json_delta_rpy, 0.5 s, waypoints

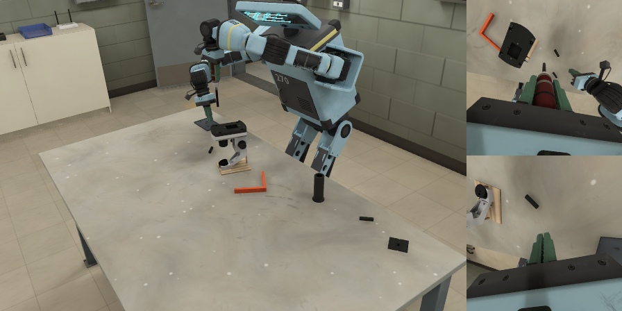R 438 -216 130, -1 34 -94, 17 -93 -34, 2. L 480 -56 396, 0 0 -100, 0 -100 0, 31. Base. Camera 1374 1518 983, -46 -75 -48, -83 55 -6

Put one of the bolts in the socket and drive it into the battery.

{"right": {"position": {"x": 29.5, "y": 54.3, "z": 29.4}, "rotation": {"roll": 15.9, "pitch": 23.7, "yaw": -30.3}, "grip": 0.00}, "left": {"position": {"x": 0.0, "y": 0.2, "z": 0.9}, "grip": 0.19}, "base": {"forward": 0.0, "left": 0.1, "turn_left": 0.0}}
